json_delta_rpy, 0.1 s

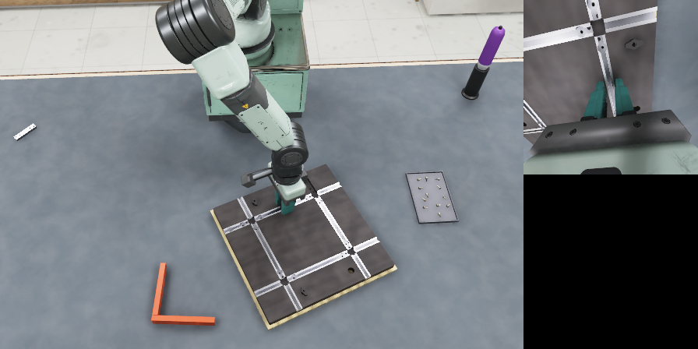R 346 57 34, 0 0 -100, -92 -38 0, 19. Camera 1001 -31 1071, -58 3 -81, 5 100 0

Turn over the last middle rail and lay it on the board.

{"arm": {"position": {"x": 0.0, "y": 0.0, "z": 1.5}, "grip": 0.30}}
